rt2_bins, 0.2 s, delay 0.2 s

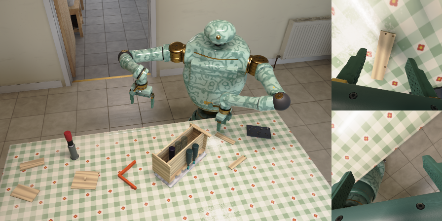R 422 -345 245, 0 0 -100, 0 -100 0, 110. L 298 111 86, 0 0 -100, -94 34 0, 63. Base. Camera 1584 138 1318, -71 -21 -67, -29 96 1

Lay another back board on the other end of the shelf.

0 128 128 128 128 128 128 0 128 128 128 128 128 128 109 128 128 128
